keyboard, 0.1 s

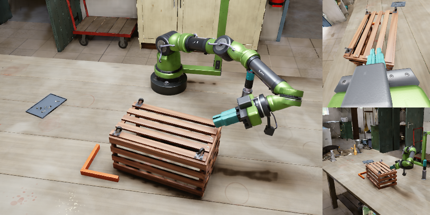R 168 615 730, -89 45 7, 7 0 100, 6. Camera 805, -1 61 79, 100 1 0

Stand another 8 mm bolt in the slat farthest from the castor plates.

> a1 f3 x2
